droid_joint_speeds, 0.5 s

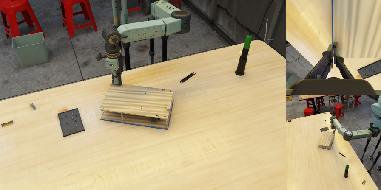R joints -7 99 84 93 81 95 36, 643 -344 850, 1 0 -100, 85 -52 1, 0. Torso joints 579. Base. Camera 1669 -549 1713, -70 23 -68, 33 94 -3

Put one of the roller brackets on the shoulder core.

[0.00, 0.00, 0.00, 0.01, 0.01, -0.01, 0.01, 0.87, 0.000, 0.000, 0.000, 0.000]
